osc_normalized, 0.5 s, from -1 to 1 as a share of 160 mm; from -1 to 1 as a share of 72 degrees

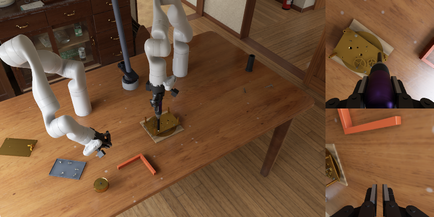R 429 -344 91, -12 56 -82, -13 -83 -54, 8. L 443 -70 221, 0 0 -100, 59 -81 0, 33. Camera 1343 -610 1194, -61 39 -69, 53 85 0

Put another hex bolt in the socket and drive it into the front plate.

[-0.006, -0.293, 0.003, -0.148, 0.190, -0.441, 0.79, 0.000, 0.000, 0.000, 0.000, 0.000, 0.000, 1.00]
